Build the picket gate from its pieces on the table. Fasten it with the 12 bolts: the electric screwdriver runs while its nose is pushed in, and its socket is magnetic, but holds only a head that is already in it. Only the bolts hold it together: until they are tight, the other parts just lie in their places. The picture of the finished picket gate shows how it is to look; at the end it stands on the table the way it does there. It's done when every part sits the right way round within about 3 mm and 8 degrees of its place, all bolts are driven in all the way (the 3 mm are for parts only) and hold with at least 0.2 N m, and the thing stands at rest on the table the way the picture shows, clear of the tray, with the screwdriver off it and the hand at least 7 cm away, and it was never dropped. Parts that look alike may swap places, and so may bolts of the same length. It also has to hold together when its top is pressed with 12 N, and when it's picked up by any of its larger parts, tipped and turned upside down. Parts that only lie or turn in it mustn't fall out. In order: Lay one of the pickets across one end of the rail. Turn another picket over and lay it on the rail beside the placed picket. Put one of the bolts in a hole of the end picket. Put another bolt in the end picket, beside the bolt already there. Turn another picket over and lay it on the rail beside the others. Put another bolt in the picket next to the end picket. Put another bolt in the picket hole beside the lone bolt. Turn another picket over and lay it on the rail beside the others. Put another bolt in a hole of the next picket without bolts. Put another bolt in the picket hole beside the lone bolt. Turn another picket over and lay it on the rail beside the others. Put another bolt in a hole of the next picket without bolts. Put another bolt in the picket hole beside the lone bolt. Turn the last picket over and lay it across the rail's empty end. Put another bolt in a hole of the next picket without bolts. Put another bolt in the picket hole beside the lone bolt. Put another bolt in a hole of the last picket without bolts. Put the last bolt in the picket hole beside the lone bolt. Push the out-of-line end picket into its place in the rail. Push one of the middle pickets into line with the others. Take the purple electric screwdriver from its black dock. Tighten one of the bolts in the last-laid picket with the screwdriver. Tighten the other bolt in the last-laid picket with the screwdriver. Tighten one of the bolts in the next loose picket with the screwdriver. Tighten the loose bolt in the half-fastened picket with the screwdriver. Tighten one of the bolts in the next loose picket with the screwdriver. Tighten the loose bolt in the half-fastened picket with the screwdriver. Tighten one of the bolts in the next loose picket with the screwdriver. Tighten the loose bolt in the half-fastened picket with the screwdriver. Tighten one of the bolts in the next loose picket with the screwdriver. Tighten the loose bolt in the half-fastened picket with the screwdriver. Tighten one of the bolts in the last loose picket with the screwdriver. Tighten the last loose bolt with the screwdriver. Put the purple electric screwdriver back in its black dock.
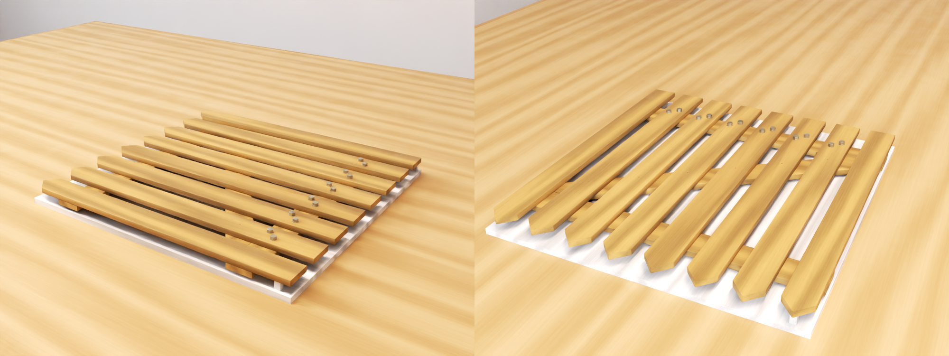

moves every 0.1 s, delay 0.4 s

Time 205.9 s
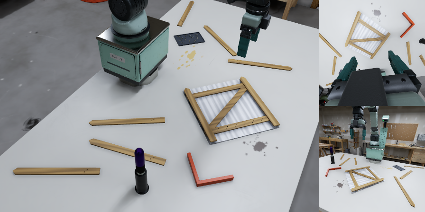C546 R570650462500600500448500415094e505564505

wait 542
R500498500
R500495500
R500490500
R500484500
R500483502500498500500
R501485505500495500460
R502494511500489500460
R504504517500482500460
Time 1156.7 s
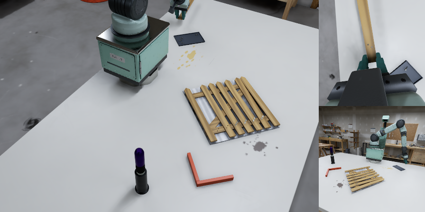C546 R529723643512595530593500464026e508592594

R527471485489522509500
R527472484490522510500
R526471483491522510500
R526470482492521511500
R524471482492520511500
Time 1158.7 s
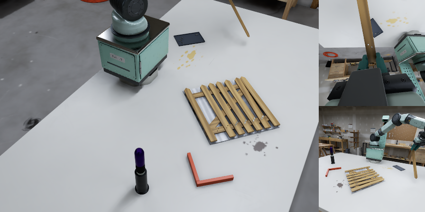C546 R576663602443580520468500405026e536593565

R512497477509522511500
R511501478510521510500
R510505477511521510500
R509506478512520509500
R507508481514518509500
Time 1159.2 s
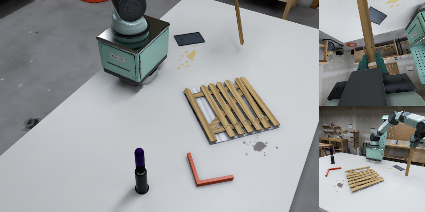C546 R584657590441564549437500423026e542594552

R507511484516515509500
R506515487517512509500
R505517489517507508500e516527470
R506518487515504507500e515532466
R508516480511502505500e513532464
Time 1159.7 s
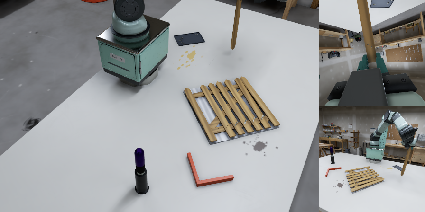C546 R589660578456537582412500453026e546596536

R511516472506501503500e509531462
R514514465500500500500e504525464
R516516461493500497500
R516517459488500495500
R516518459485500494500
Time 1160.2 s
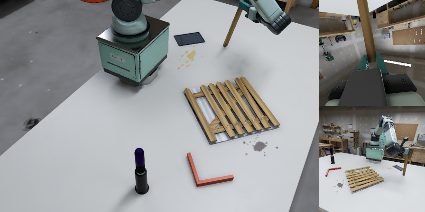C546 R592668569462509592407500462026e553612518

R516519460483500493500
R515521462483500493500
R515523464483500493500
R515525465482500493500
R514528466481500492500
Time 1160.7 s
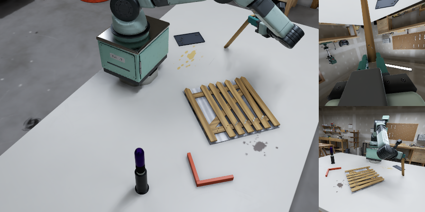C546 R600676550463523590407499462027e554619510

R513532466481500492500
R513533468481500492500
R512533471480500492500
R511535474480500492500
R510534478481499492500
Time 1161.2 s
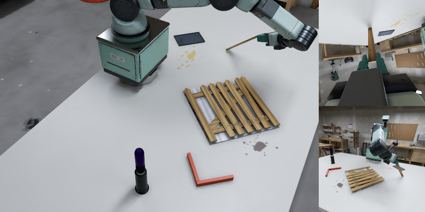C546 R609690529469558576407500462027e555626507

R509534480481500492500
R508534483480500492500
R507532485480500492500
R506531488481500492500
R504531491481500492500
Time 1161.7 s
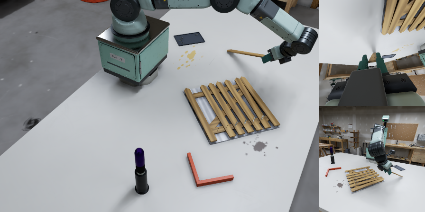C546 R614706516478581554407500462027e556628510

R503530493481500492500
R502528495483500493500
R501525496486500494500
R500523498491500496500
R499518499495500498500
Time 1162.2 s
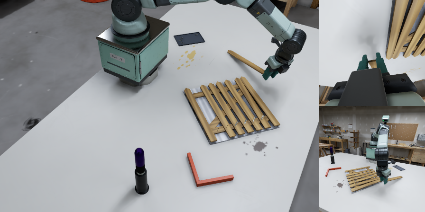C546 R617723509491597523407500462027e557625520

R499512499
R500506500
hold
hold
hold
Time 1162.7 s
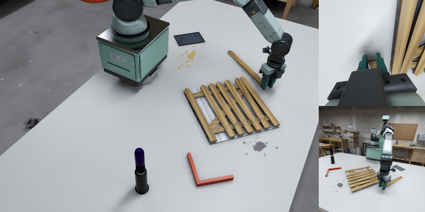C546 R618737507499600501407500462026e558628530

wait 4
R500501500
R500502500
R500502500
R500502500
R500502500
R500502500
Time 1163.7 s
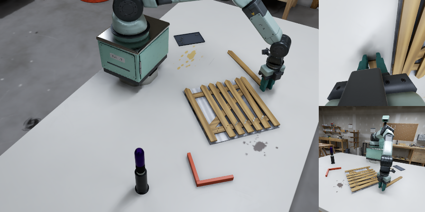C546 R618738507500600501407500462026e558629530

hold
R500502500
hold
R500502500
hold
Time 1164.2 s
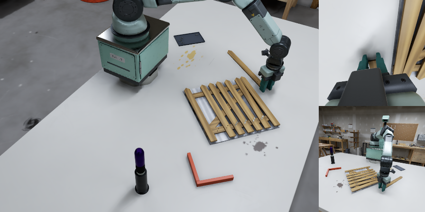C546 R618739507499600501407500462026e559630529

hold
hold
hold
Re500500495
hold
R500502500500500500514
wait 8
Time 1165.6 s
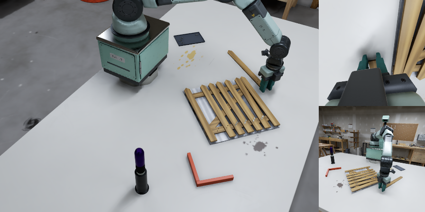C546 R618739507500600501407500462026e558629528

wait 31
R498502500
R497502504
R495501509
R493500516
R492500519
R494499516
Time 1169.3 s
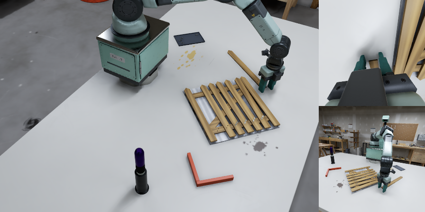C546 R618739507500600501408500462040e558629529

R496498511
R498498506500501500500
hold
R500500500
hold
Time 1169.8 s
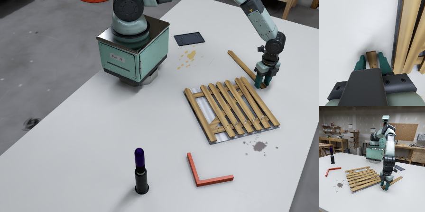C546 R615739514500600501408500462040e558626533

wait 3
R500501500
R500502500
R500502500
R500502500
R500502500
R500502500500500500497
hold
